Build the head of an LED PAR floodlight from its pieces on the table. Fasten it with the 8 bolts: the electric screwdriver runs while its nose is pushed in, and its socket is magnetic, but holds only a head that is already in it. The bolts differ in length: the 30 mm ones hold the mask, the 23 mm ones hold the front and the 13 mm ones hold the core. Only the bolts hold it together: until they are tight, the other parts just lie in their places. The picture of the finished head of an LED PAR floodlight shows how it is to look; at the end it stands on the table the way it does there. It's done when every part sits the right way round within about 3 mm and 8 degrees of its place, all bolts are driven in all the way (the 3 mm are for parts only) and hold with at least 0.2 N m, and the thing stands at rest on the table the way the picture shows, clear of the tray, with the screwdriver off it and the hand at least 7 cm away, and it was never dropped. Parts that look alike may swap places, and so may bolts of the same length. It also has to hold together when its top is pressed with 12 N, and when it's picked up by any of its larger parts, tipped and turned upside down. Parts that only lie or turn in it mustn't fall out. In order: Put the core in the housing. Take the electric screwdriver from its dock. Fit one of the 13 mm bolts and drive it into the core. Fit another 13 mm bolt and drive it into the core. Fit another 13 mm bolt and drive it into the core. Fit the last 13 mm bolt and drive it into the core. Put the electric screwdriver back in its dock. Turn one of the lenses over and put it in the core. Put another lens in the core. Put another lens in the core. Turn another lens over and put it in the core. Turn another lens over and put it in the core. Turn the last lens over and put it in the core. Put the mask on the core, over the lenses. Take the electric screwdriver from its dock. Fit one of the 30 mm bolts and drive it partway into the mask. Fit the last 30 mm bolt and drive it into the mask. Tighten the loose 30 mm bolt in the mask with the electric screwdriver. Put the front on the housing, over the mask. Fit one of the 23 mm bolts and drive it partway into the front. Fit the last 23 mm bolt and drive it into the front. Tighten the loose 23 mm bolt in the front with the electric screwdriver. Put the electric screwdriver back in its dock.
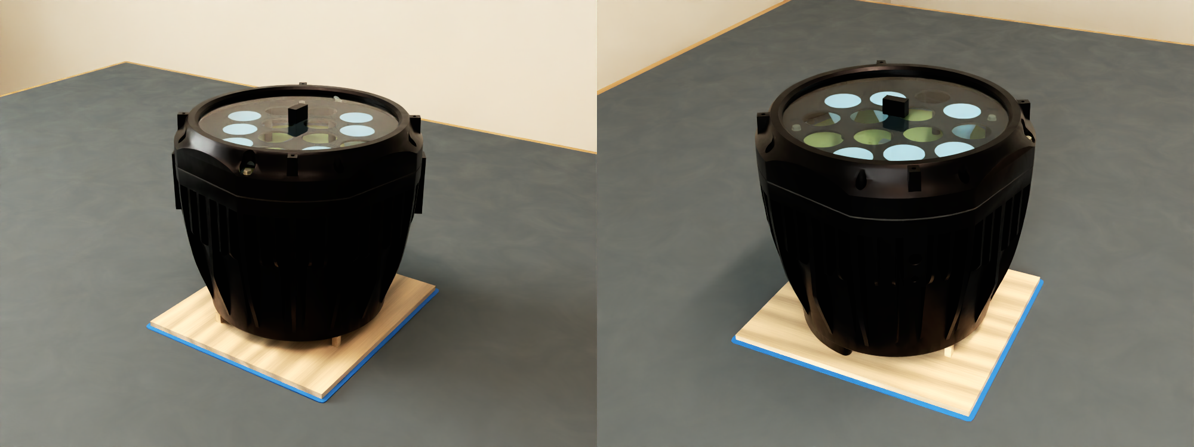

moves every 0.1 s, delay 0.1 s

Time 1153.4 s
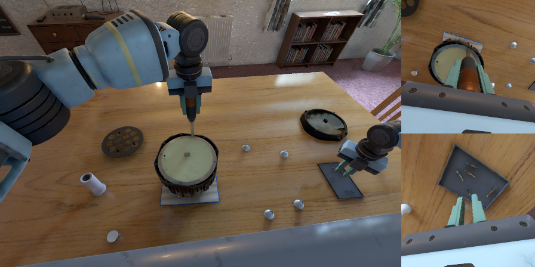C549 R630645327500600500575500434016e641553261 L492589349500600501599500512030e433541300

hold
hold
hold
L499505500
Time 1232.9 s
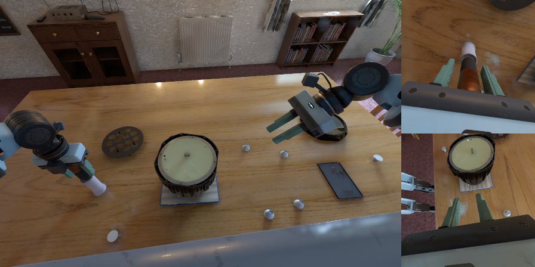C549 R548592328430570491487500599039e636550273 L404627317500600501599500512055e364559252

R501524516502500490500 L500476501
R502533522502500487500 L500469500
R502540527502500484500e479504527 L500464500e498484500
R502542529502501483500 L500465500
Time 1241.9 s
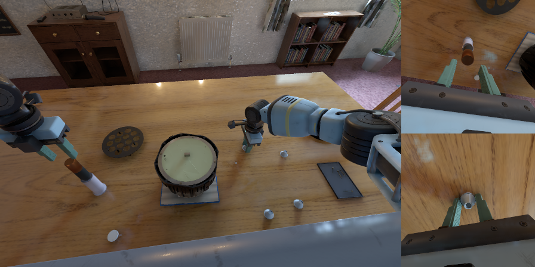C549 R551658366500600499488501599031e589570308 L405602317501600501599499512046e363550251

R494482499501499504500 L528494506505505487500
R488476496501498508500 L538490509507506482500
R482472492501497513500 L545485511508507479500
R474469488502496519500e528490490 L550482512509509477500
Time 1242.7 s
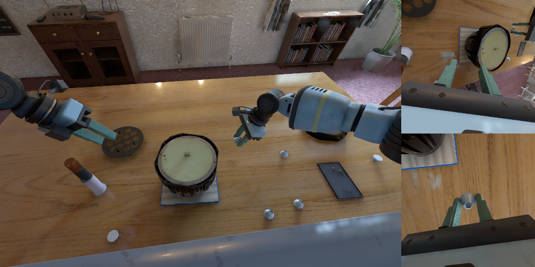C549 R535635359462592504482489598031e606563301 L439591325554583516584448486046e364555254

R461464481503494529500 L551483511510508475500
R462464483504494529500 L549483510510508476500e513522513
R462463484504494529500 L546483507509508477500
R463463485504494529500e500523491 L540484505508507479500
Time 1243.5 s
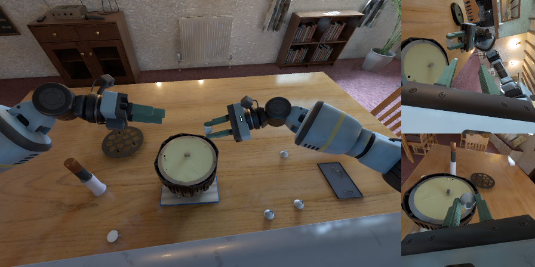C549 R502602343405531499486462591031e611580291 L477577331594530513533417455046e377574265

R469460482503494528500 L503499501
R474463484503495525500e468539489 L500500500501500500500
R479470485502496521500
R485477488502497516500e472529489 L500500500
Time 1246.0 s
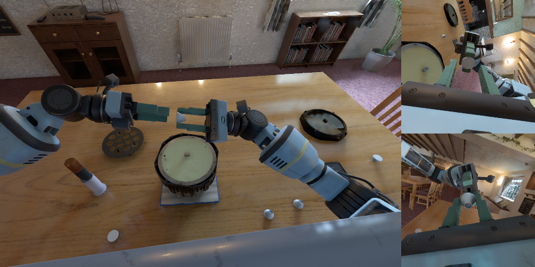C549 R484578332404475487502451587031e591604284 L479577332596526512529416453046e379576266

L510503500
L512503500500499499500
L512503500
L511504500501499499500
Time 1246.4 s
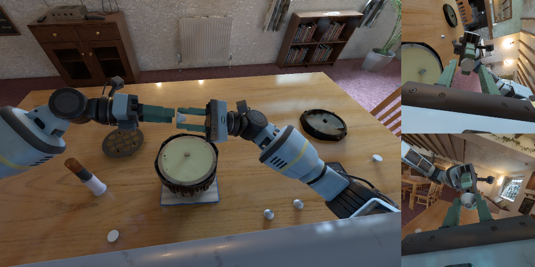C549 R484578332404475487502451587031e591604284 L483578332596525513528416453046e380577267

L507503500
L504502500500500500500e500497502
hold
hold
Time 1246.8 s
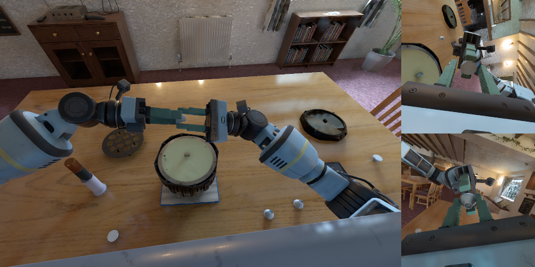C549 R484578332404475487502451587031e591604284 L486579332596524514528416453046e381578268

hold
L500500500500500500460
L500500500500500500460
L500500500500500500460
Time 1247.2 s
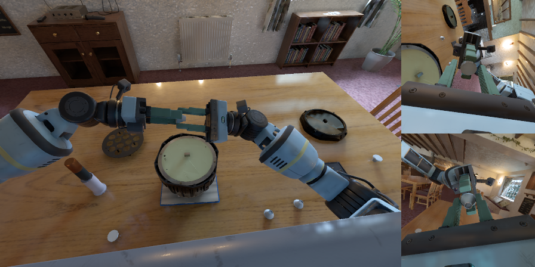C549 R484578332404475487502451587031e591604284 L486579332596524514528416453037e381577269

L500500500500500500469
hold
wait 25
R500500500500500500515
hold
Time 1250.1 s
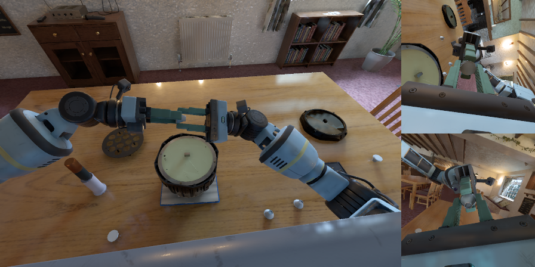C549 R484578332404475488502451587031e591604284 L486579332596524514528416453031e381577269

hold
R500500500
hold
R503500501 L498499500
R508501502 L495499500
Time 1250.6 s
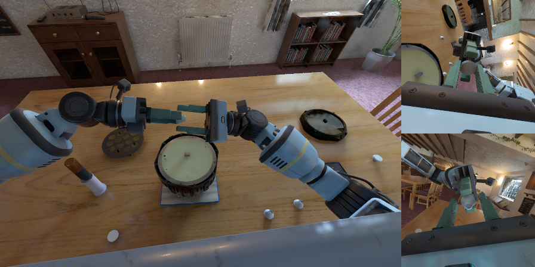C549 R485578332404475488501451587046e591604284 L486579332596524514528416453031e381577269

R515503503502500500500 L493500499500500503500
R522504503504501501500 L491503498499500506500
R532503504506502501500 L490508498499501512500
R541502505510503501500e514505484 L490514499499502518500
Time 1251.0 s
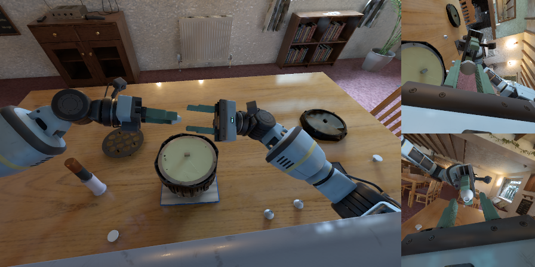C549 R492579333404475487503448585046e594605282 L483580331594531514533418454031e379575268

R546500506514503502500 L492518501498502524500
R547500508516504502500 L494524502497502529500
R549499508517505502500 L495526502497503531500
R551500507518505503500 L495526502497503533500
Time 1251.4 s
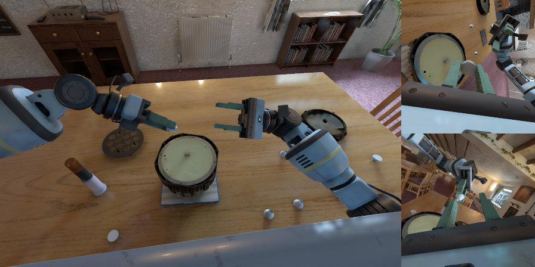C549 R513579336404475488509431572046e601606276 L479589331577564509560434454031e380564273

R550501506518504503500 L494525502497503533500e527470528
R548502506518504502500e504503492 L493524502498503533500
R542502506516504502500e496507494 L493523502498502532500
R536502504513503502500e495506496 L492522501498502530500
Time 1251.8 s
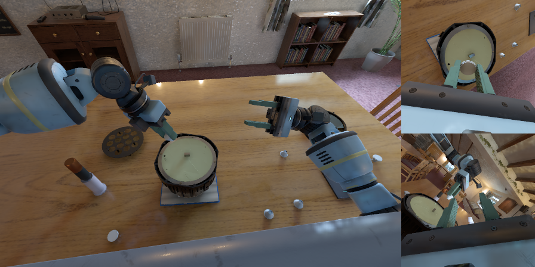C549 R534580338404475488516415550046e606606271 L477600332537593503583469453031e391552285

R527499503510502502500 L493521502498502524500
R518499501507502501500e496503499 L495521502498502518500
R509499500 L496519501499501512500
R502500500501500500500 L497515501500500507500
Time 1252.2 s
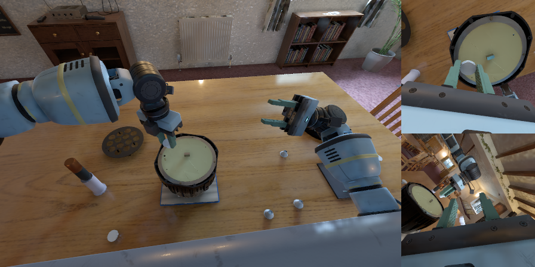C549 R545580339404475488519409537046e604607270 L474609333504600500587496451031e405548293

L498512500500500503500
L499508499
R500500500 L500504499
hold
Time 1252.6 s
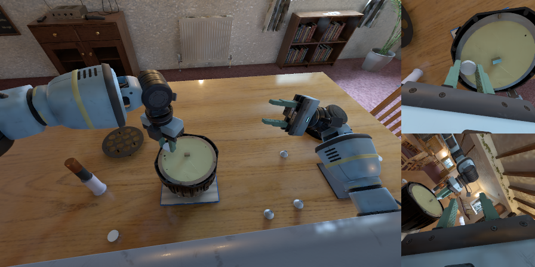C549 R545580339404475487519409537046e604608270 L473614333500600500587500451031e408549294

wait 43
L500501500
L500502500
L501503500
L501504500
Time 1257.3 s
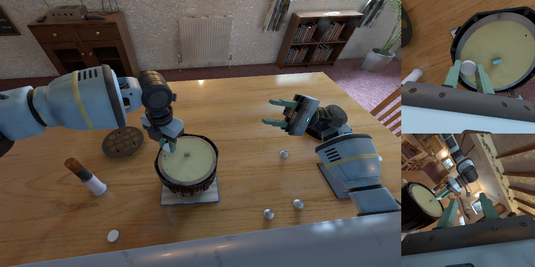C549 R545580339404475487519409537046e604608270 L473614333500600500587500452031e408550294

L501504500
L500504500
L500504500
hold
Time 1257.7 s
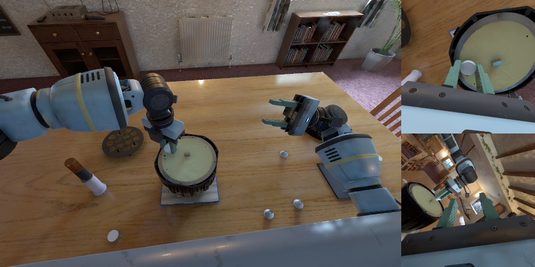C549 R545580339404475487519409537046e604608270 L474616333500600500587500452031e408551294

L500501500
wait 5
L500500500
hold
L501499500
hold
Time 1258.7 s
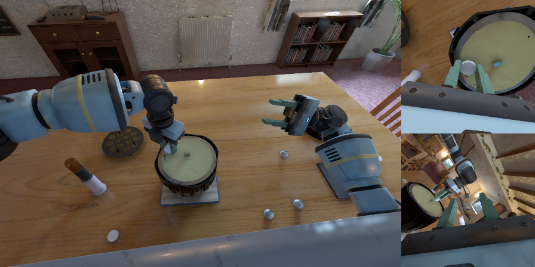C549 R545580339404475488519409537046e604608270 L474616333500600500587500452031e408551294

L500500499
hold
L500501499
L500501500
hold
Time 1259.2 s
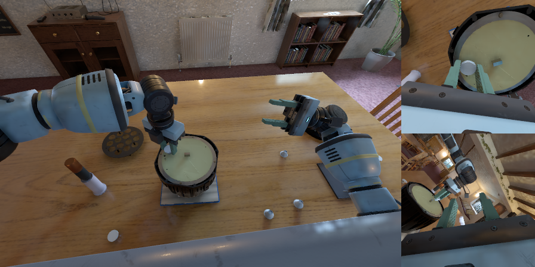C549 R545580339404475487519409537046e604608270 L474616333500600500587500452031e408551294

L500501500
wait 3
L501501500500500500514
L501501500500500500511
L500501500
hold
hold
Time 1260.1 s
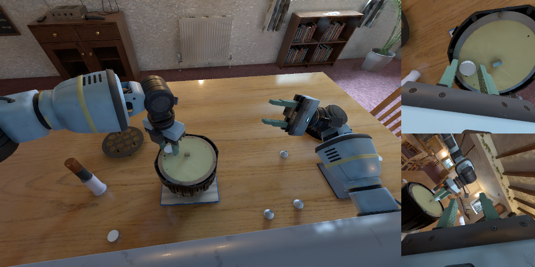C549 R545580339404475488519409537046e604608270 L474617333500600500587500452042e408551294

hold
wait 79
L500498500
L500495500
L500492500
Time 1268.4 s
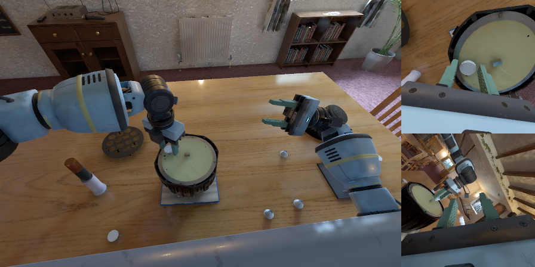C549 R545580339404475487519409537046e604608270 L474616333500600500587500452042e408551294

L498489499
L494486499
L487485498
L479487497e482489492
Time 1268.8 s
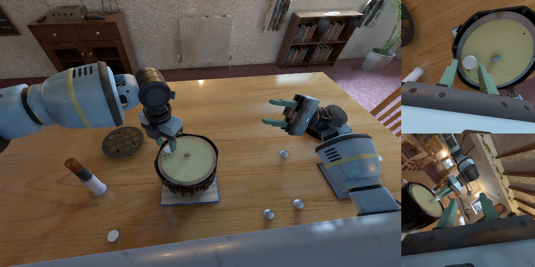C549 R545580339404475487519409537046e604608270 L472611332500600500587500452042e406549293

L470490496
L460494496
L453497495
L452497494
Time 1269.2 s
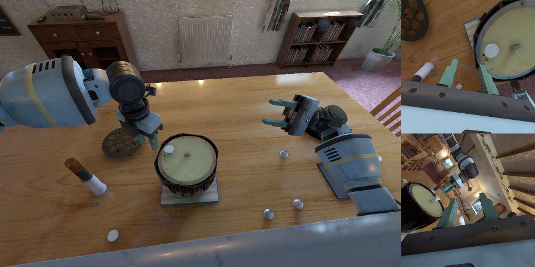C549 R545580339404475488519409537046e604608270 L457607331500600500587500452042e396546288

L453498494e468496476
L453500494
L456501494
L462500495
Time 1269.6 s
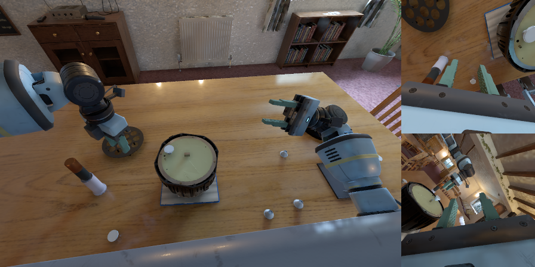C549 R545580339404475488519409537046e604608270 L436606328500600500587500452042e381545277

L469500496
L478500497
L486500498
L494500499
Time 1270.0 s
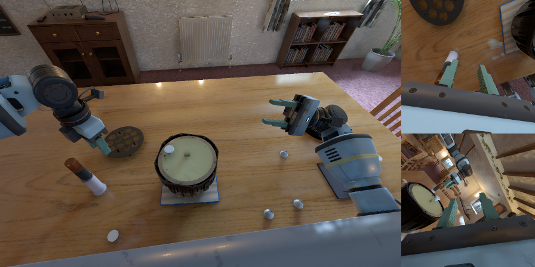C549 R545580339404475488519409537046e604608270 L424606326500600500587500451042e373545269

hold
hold
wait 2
B505495500
B513487500
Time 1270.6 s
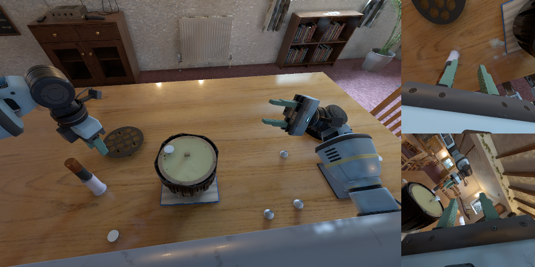C549 R545580339404475487519409537046e604608270 L423606326500600500587500451042e373545268

B521479500
B526473501
B528471501
B528472501
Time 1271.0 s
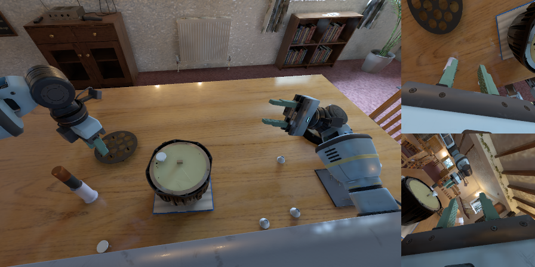C549 R545580339404475488519409537046e604608270 L423606326500600500587500451042e373545268

B524475500
B518481500
B511489500
hold
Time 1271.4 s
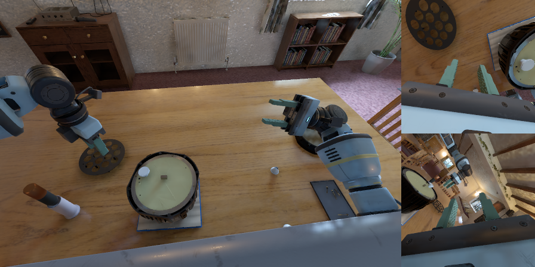C549 R545580339404475488519409537046e603607270 L423606326500600500587500452042e372545267

hold
hold
L500500500
hold
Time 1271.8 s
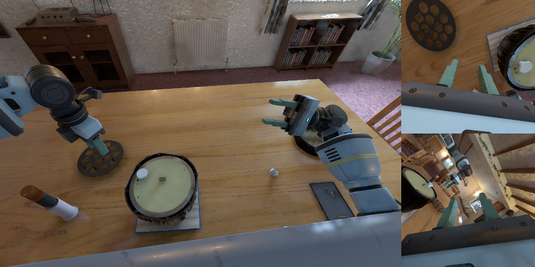C549 R546579339404475487519409536046e604608271 L423606326500600500587500452042e373545269

hold
hold
hold
hold
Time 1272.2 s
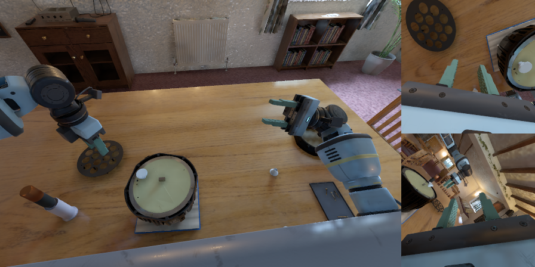C549 R545580339404475487519409537046e604608270 L423606326500600500587500452042e373545268

hold
hold
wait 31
R502501500499501499505
R507504499498502498500
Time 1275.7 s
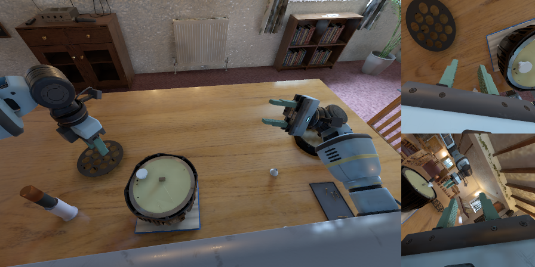C549 R546580339404475488519409537046e604608270 L423606326500600500587500452042e373545268

R514507499496504495497
R521512499493506492500
R529517499490508490500
R537522500487511487500e533485475
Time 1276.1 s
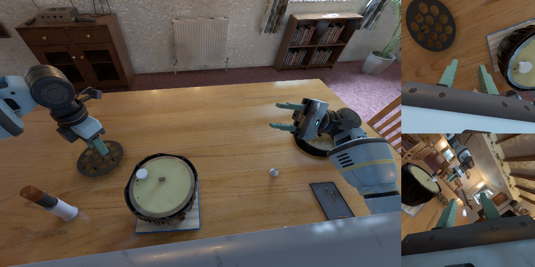C549 R553584339401484497513411543048e609606266 L423606326500600500587500452042e373545268

R543524501486512485500
R547523499485513484500
R547522498485513484500
R545523498485513483500e530470477
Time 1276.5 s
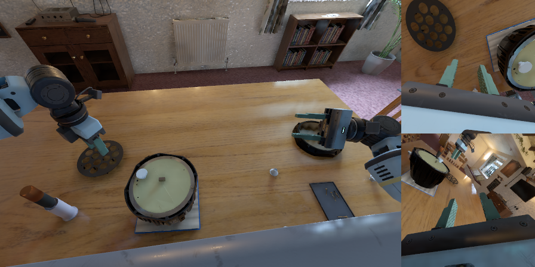C549 R572594339402508517504420560048e624599254 L423606326500600500587500452042e373545268

R544524499485513483500
R546525498485513484500
R547526497485513484500e520469485
R546526497485513483500
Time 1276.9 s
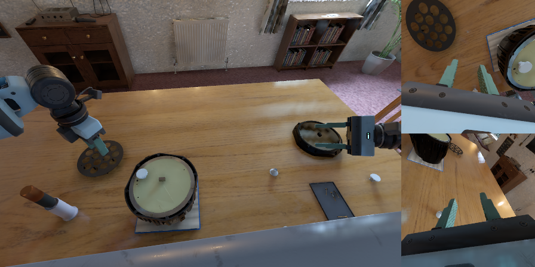C549 R592605338412537530500436577048e635586245 L423606326500600500587500452042e373545268

R544526496484513483500
R544527495484513484500
R546527495485513484500e510472498
R549526495485513483500
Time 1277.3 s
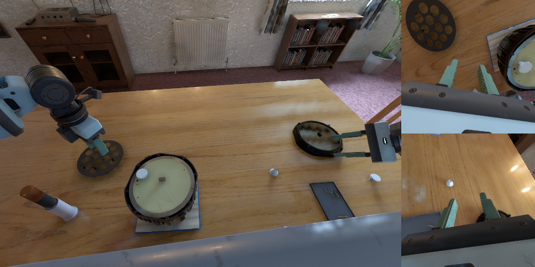C549 R612617336431564534503456590048e641574241 L423606326500600500587500452042e373545268

R550525494485513483500
R549524494485513483500
R548525494485513483500
R547523494485513484500e498497514
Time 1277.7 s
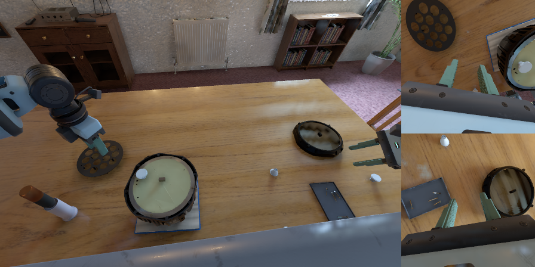C549 R634627333457586527513476596048e644562243 L423606326500600500587500452042e373545268

R546521494485513484500
R545523493485513484500
R544522493486512484500
R539520494488510486500
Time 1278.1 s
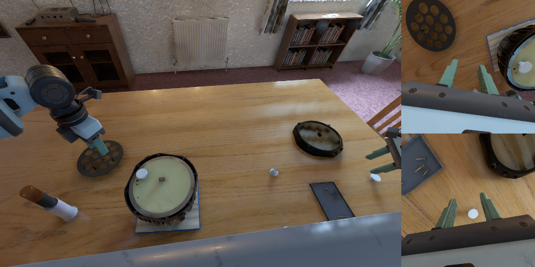C549 R655637331483598513528492596048e642565250 L423606326500600500587500452042e373545268

R532515495490508489500
R523511496493506492500
R514507497495504495500
hold
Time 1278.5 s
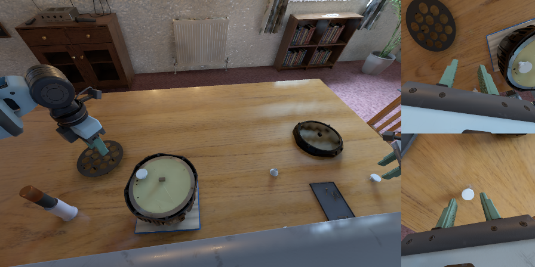C549 R668643328499600501539500592048e638572258 L423606326500600500587500452042e373545268

R500501500
hold
hold
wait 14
R500502500
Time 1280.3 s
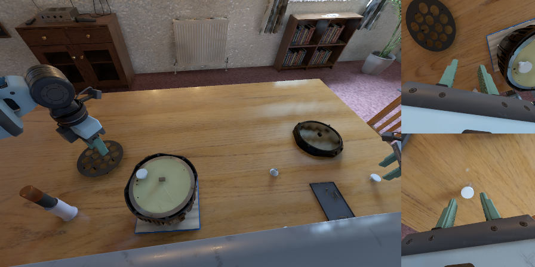C549 R668644328500600499539501592048e637573259 L423606326500600500587500452042e373545268

R501504500
R501508500
R501513499
R500517499
